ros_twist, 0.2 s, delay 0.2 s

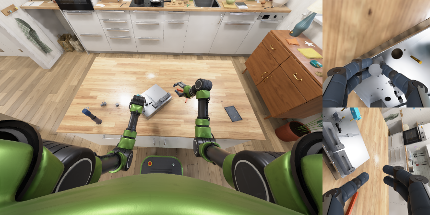R 641 -90 238, 62 65 -43, 46 14 88, 26, tips 0 -22 145, 12 21 147, -12 21 147. L 547 180 62, -1 0 -100, 98 20 -1, 15, tips 0 17 145, 12 -15 146, -12 -15 146. Base. Camera 100 2 876, 50 2 -87, 4 -100 0

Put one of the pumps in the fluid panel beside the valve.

right_twist: {linear: {x: 0.000, y: 0.000, z: 0.000}, angular: {x: 0.00, y: 0.00, z: 0.00}}
right_gripper: {position: 0.026}
right_thumb: {thumb_x: 0.000, thumb_y: 0.000, thumb_z: 0.000}
right_index: {index_x: 0.000, index_y: 0.000, index_z: 0.000}
right_middle: {middle_x: 0.000, middle_y: 0.000, middle_z: 0.000}
left_twist: {linear: {x: 0.000, y: 0.000, z: 0.000}, angular: {x: 0.00, y: 0.00, z: 0.00}}
left_gripper: {position: 0.020}
left_thumb: {thumb_x: 0.000, thumb_y: 0.052, thumb_z: 0.010}
left_index: {index_x: 0.000, index_y: -0.053, index_z: 0.014}
left_middle: {middle_x: 0.000, middle_y: -0.047, middle_z: 0.009}
cmd_vel: {linear: {x: 0.000, y: 0.000}, angular: {z: 0.00}}
